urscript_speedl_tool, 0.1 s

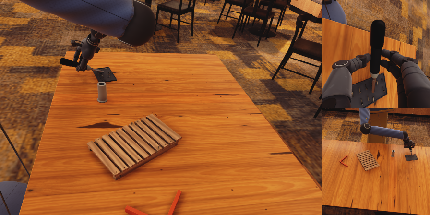R -360 634 1195, -49 83 29, -19 -42 89, 23, tips 0 -24 176, 15 21 178, -15 21 178. Base. Camera 708, 6 58 81, 100 -10 0

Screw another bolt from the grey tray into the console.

speedl(in_tool([-0.020, 0.012, -0.007, 0.00, 0.00, 0.00]), a=5)
rq_move(242)
set_thumb([0.000, 0.000, 0.000])
set_index([0.000, 0.000, 0.000])
set_middle([0.000, 0.000, 0.000])
set_base([0.000, 0.000, 0.00])
